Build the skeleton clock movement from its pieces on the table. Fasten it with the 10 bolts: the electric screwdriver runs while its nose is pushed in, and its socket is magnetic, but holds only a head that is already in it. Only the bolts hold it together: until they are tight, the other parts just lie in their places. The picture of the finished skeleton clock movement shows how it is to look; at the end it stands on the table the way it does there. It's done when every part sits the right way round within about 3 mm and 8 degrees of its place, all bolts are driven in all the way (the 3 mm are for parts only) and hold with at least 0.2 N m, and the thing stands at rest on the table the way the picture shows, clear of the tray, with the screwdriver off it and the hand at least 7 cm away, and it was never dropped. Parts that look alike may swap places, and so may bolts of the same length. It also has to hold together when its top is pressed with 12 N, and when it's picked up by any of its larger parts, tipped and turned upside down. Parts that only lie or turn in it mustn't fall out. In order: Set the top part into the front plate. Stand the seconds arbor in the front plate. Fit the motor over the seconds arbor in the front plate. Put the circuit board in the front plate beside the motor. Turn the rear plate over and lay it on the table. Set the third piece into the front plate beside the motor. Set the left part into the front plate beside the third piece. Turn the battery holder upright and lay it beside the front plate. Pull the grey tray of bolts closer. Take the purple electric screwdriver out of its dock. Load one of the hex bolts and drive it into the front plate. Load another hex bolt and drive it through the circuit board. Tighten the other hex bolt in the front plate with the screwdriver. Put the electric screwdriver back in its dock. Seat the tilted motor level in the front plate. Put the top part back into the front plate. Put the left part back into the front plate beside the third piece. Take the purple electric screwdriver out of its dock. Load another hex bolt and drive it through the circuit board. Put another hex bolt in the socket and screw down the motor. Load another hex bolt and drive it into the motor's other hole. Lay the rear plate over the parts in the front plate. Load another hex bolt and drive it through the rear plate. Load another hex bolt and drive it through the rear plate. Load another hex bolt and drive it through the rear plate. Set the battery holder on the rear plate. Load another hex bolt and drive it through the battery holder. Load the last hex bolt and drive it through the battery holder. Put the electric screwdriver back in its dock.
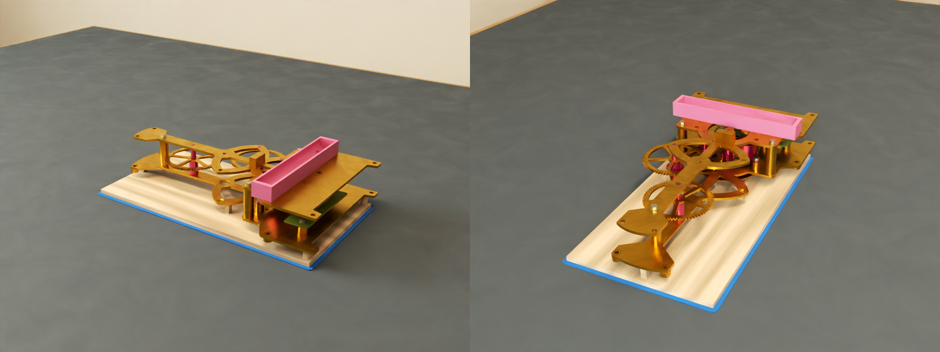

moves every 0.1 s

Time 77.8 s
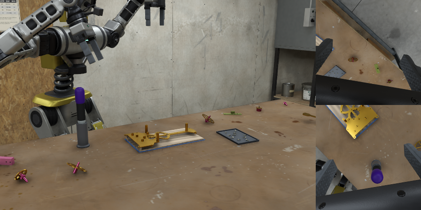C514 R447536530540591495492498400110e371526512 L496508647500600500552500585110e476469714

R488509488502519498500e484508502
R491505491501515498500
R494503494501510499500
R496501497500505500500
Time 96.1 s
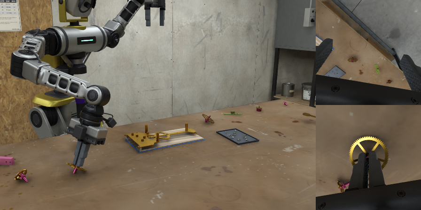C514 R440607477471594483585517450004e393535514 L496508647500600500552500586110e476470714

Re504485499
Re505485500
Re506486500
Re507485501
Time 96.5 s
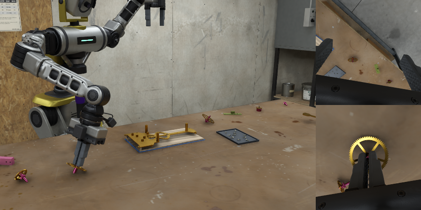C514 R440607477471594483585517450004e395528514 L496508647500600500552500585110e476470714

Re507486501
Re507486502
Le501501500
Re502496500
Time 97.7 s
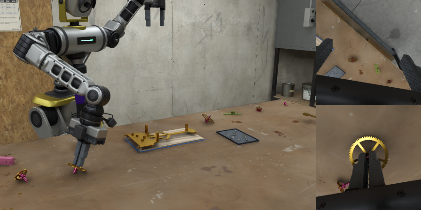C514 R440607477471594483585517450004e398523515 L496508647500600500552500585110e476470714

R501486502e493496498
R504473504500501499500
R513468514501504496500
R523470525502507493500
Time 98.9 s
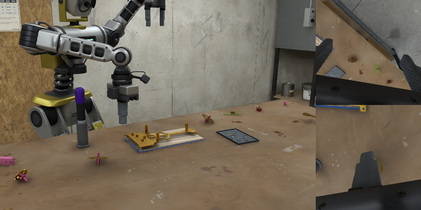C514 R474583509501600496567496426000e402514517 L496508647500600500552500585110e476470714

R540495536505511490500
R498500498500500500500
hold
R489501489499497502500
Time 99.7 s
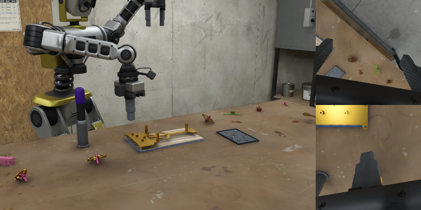C514 R478582513504600497564495424000e404514517 L496508647500600500552500585110e476470714

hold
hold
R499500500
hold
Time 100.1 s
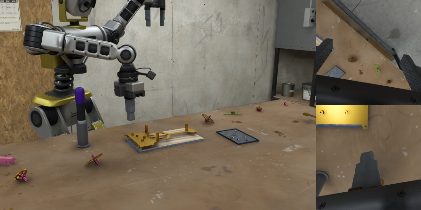C514 R478582513504600497564495424000e404514517 L496508647500600500552500585110e476470714

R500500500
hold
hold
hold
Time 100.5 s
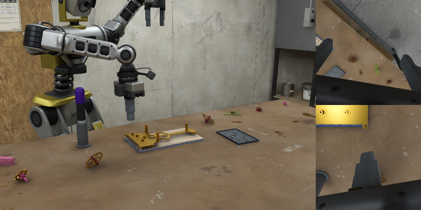C514 R478582513504600497564495424000e404514517 L496508647500600500552500585110e476470714

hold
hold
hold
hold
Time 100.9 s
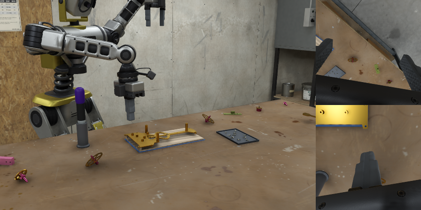C514 R478582513504600497564495424000e404514517 L496508647500600500552500585110e476470714

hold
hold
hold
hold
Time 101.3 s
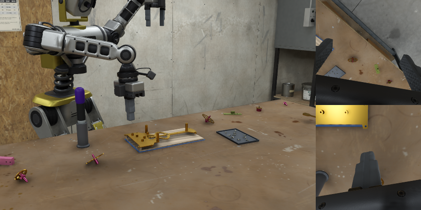C514 R478582513504600497564495424000e404514517 L496508647500600500552500585110e476470714

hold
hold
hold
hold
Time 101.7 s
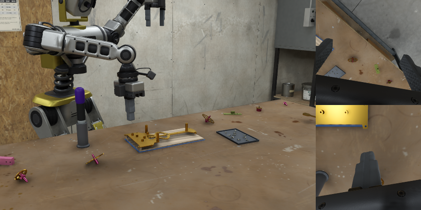C514 R478582513504600497564495424000e404514517 L496508647500600500552500585110e476470714

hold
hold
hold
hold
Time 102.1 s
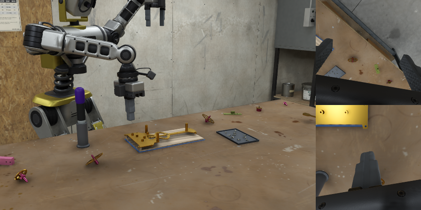C514 R478582513504600497564495424000e404514517 L496508647500600500552500585110e476470714

hold
hold
hold
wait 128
R497499499500500499524
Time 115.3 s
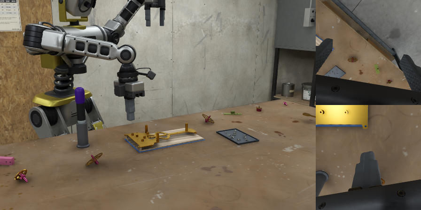C514 R477582513504600497565495424000e404514517 L496508647500600500552500585110e476470714

R488496493501498495500
R477493486502497490500
R467491480503495486500
R462490478503494483500
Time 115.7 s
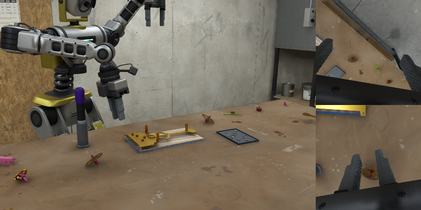C514 R466579506521598501567486427024e388515513 L496508647500600500552500585110e476470714

R460493479503494482500
R460499480502494482500
R460509479502495482500
R461516479502495483500
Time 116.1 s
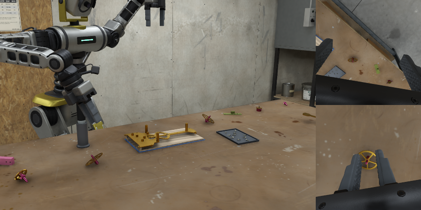C514 R449580497546588506567470432024e358521514 L496508647500600500552500586110e476470714

R463520480502495483500
R466520482502495484500
R471518484501495486500
R479516488500496488500
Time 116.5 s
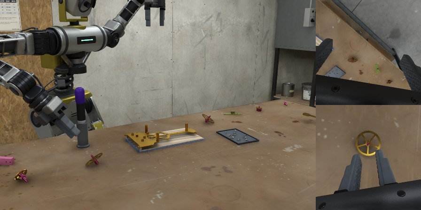C514 R435588489564576512563456436024e343524520 L496508647500600500552500586110e476470714

R491514494500498493500
R501512498500499497500
R504507501
hold
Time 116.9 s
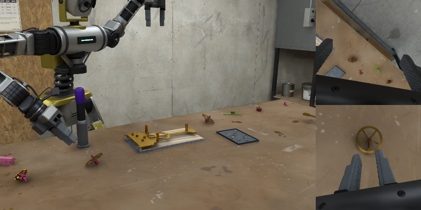C514 R435592489568572513562453437024e343525520 L496508647500600500552500586110e476470714

hold
hold
hold
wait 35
R500500500500500500493
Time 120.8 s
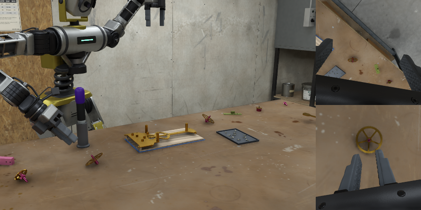C514 R435592489568572513562453437024e343525520 L496508647500600500552500585110e476470714

R506506501499499500500
R514516502498498500500
R519521502498497500500
R519521503498497500500
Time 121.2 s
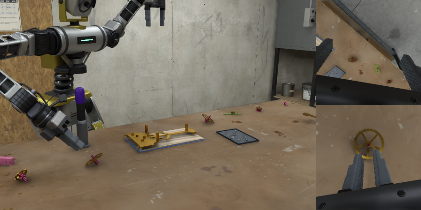C514 R440598489567573513564452440017e349526517 L496508647500600500552500586110e476470714

R516517503498498500500e519502493
R512512502
R507506501499499500500
hold
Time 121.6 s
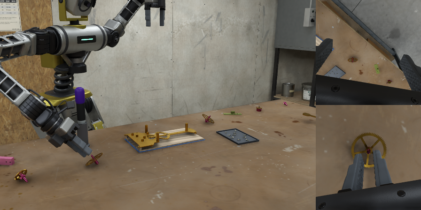C514 R445604490567573514565451442017e355527515 L496508647500600500552500585110e476469714

R500500500
R500500500
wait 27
R504504501
R508507502501500501500
R509508502
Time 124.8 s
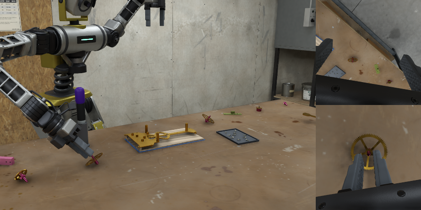C514 R447605491567573514566452442017e357528515 L496508647500600500552500585110e476469714

R506506501
R503503501501499500500
hold
R500501500500500500500
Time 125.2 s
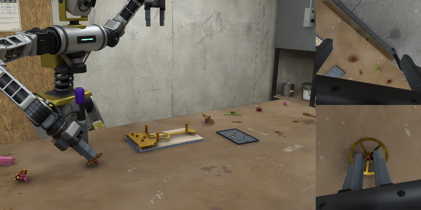C514 R449607491566573516566453442017e360529514 L496508647500600500552500585110e476469714

hold
R500500500500500500483
hold
hold
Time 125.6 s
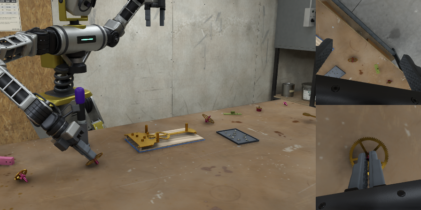C514 R449607491566573515566452442005e360529514 L496508647500600500552500585110e476469714

hold
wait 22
R500491500
R501476502500501501500
R508465508501502502500
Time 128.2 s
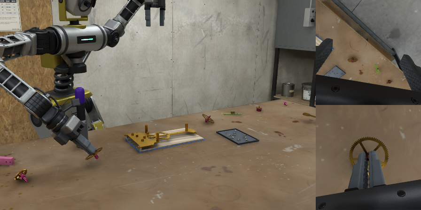C514 R449600492566574515566453441005e358527514 L496508647500600500552500585110e476469714

R519462516503503503500
R528464523504504505500
R532469528505506506500e517484496
R534471531505507506500 Le499502499
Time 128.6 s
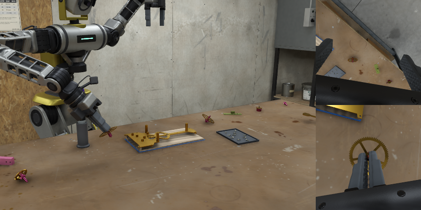C514 R459587501562577515565461435005e361521513 L496508647500600500552500585110e476468715

R536472531505506506500e530481496
R536473530505506506500
R538470530505507506500
R537478532505507507500
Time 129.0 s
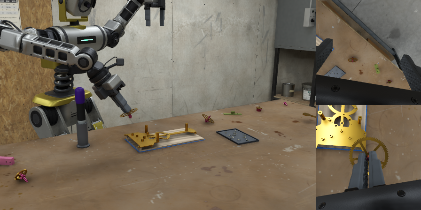C514 R477573516555582515561473426005e375513512 L496508647500600500552500585110e476469714

R539484532505507506500
R539495533505507506500e548484509
R538507533505507506500
R537515533504507506500
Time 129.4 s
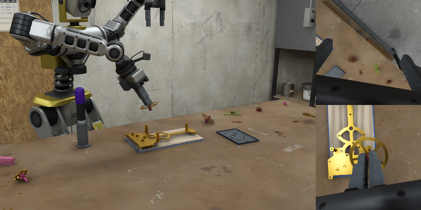C514 R494573530548586516555484418005e396506516 L496508647500600500552500586110e476470714

R537518533504507506500
R538518533503507506500
R539519533503507506500
R537519530503507505500
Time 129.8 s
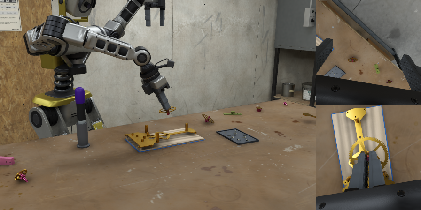C514 R511581545541590516547494412005e418509525 L496508647500600500552500586110e476470714

R530518526503506504500
R521517519502504503500
R511517510501502502500
R504513503
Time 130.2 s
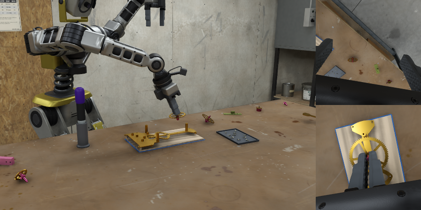C514 R518589552537591516543498410005e430515534 L496508647500600500552500585110e476470714

R501506500
hold
hold
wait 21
R500502500
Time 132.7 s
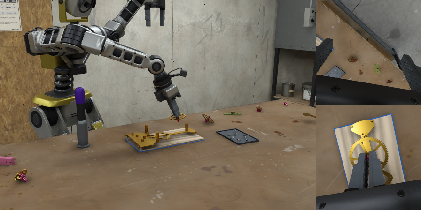C514 R519590552538591516543498410005e430516534 L496508647500600500552500585110e476470714

R499510501501500500500
R499518503502499500500e503509502
R500519502
R500516501
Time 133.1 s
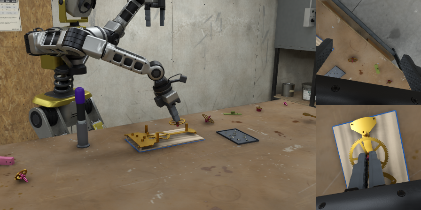C514 R518596552537591518544500410005e431519535 L496508647500600500552500586110e476470714

R500512500
R500508500
hold
hold
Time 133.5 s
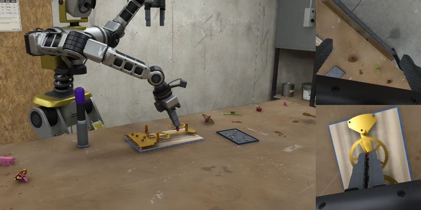C514 R518600552537591518544500410005e432522535 L496508647500600500552500586110e476470714

hold
hold
hold
hold
R500500500
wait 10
R500501500
R499503500
R499504499
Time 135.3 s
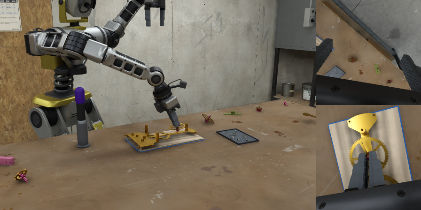C514 R518600552537591518544500410005e432522535 L496508647500600500552500586110e476470714

R499504499500500501500
R499502499499500502500
R498501500498500504500
R499501500498500505500
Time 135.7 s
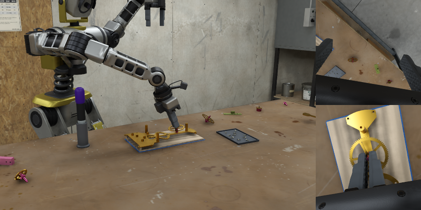C514 R518601552534593516544500410005e432522536 L496508647500600500552500586110e476470714

R500501500498500505500
R500501500498500504500
R500501500498500503500
R500501500498500503500
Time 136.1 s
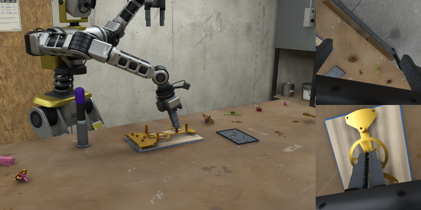C514 R518601552529595514544500410005e435522539 L496508647500600500552500586110e476470714

hold
R500501500499500502500
R500502500499500503500
R500502500499500503500
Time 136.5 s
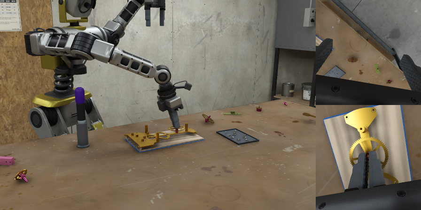C514 R518602553526596513544500410005e437523541 L496508647500600500552500585110e476470714

R500502500499500502500
hold
hold
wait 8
R499501500500500501515
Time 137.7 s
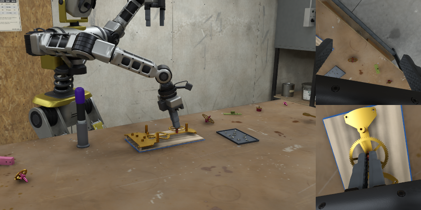C514 R518602553524596512544500410005e437523542 L496508647500600500552500585110e476470714

R499501500500500501506
hold
hold
hold
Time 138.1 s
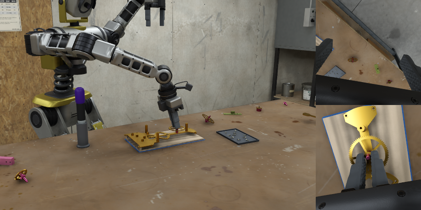C514 R518602553524596512544500410011e437523543 L496508647500600500552500586110e476470714

R500498500
R500495500
R500491500
R501487500
